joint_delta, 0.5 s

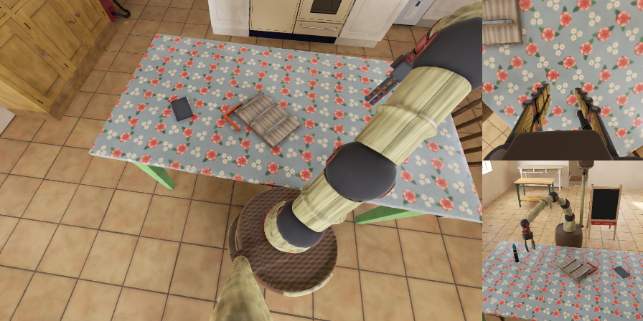R joints 59 26 18 71 6 65 -85, 404 -570 998, 9 5 -100, 40 -92 -1, 56. Torso joints 155. Base. Camera 32 166 1623, 38 -12 -91, -31 -95 0

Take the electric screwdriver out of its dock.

R567597443372462586450500 B500500500
